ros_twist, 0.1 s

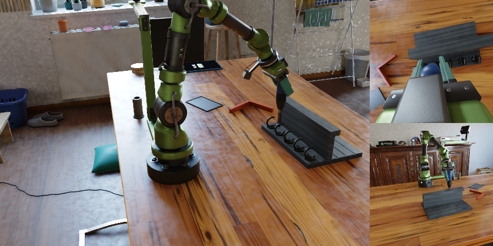R 432 115 946, 52 4 -85, 9 -100 1, 40. Camera -171 -1057 1447, 18 88 -44, 97 -22 -4

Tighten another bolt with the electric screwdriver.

twist: {linear: {x: -0.001, y: -0.028, z: 0.085}, angular: {x: 0.00, y: 0.00, z: 0.00}}
gripper: {position: 0.000}
